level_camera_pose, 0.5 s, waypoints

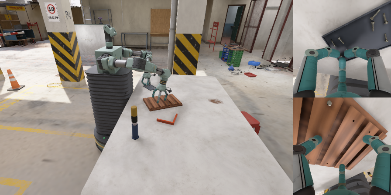R 108 655 1213, -20 98 -6, -93 -21 -30, 109, tips 0 -62 147, 55 31 146, -54 31 147. L 0 685 1609, 0 100 0, 62 0 -79, 12, tips 0 14 133, 12 -7 133, -12 -7 133. Base. Camera 702, 0 47 88, 100 0 0
R527664553480598494407479470109t500500500i500500500m500500500 L500671652500600500562500421012t500500500i500500500m500500500 B500500500

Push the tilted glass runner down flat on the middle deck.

R527665553479598493407478470112t500496499 Li500500499
